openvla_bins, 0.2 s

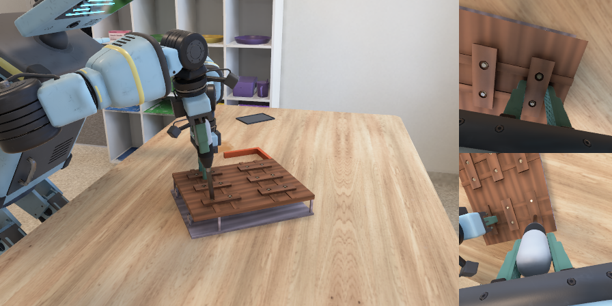R -61 -23 861, 12 84 53, 29 48 -83, 36. L -68 52 1081, 1 93 37, -32 -34 88, 29. Base. Camera 1286, -1 -93 -38

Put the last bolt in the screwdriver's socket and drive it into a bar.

129 127 127 128 128 128 0 128 128 128 128 128 128 0 128 128 128
